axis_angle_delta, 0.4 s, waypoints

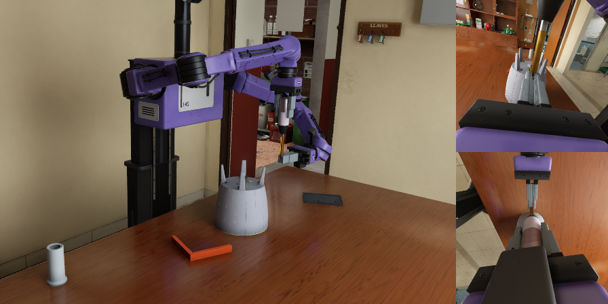R 498 30 354, 1 0 -100, 100 3 1, 35. L 501 39 194, -18 -98 -1, -98 18 0, 3. Base. Camera 1288 -1297 619, -59 77 -26, 79 62 4

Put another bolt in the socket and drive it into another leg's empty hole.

right position: 0.0 0.1 0.4; rotation: -0.52 0.35 -0.78 0.3; gripper: 2.5
left position: 0.0 0.0 0.2; rotation: -0.76 0.34 0.55 1.0; gripper: 0.6
